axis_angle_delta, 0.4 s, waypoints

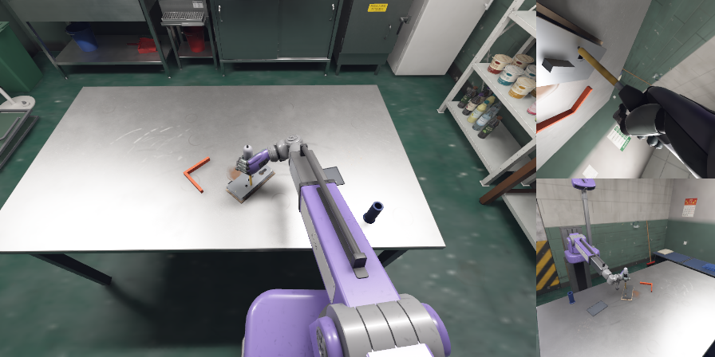R 621 308 158, 37 92 -10, -92 35 -20, 0, tips 36 66 101, 19 31 74, 5 29 74, -8 26 69, -20 27 69. Base. Head 1 55. Camera 28 173 894, 57 1 -82, 2 -100 0

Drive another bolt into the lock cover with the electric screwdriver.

position: 0.0 0.1 -0.3; rotation: 0.80 -0.54 0.25 0.2; thumb: -0.2 0.4 -0.3; index: 0.1 -0.1 -0.9; middle: 0.0 0.0 0.0; ring: 0.0 0.3 -1.7; little: 0.2 0.0 -1.6
head: -0.1 0.0
